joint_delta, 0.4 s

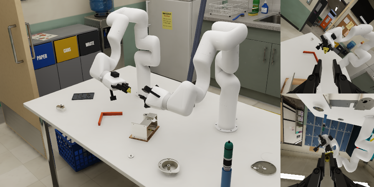R joints 20 3 -14 137 90 81 29, 449 -55 256, -1 99 -13, -98 -4 -20, 11. L joints 38 3 -39 139 89 90 -99, 449 92 269, 1 -100 -5, -74 -4 67, 27. Camera 1446 1161 953, -61 -67 -42, -73 69 -5

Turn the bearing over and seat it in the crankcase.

R511525519497583536586495 L517519526501553502511500
